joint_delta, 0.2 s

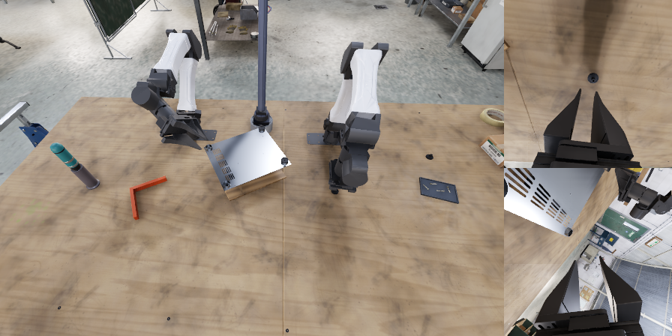R joints -4 -40 142 21 40 26, 293 -174 191, 59 73 -35, -29 60 74, 38. L joints 6 8 105 66 90 1, 325 271 79, 1 0 -100, 10 99 1, 24. Camera 806 51 719, -62 -8 -78, -8 100 -4

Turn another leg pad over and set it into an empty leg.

R518515529415463587500 L478512512478500499500
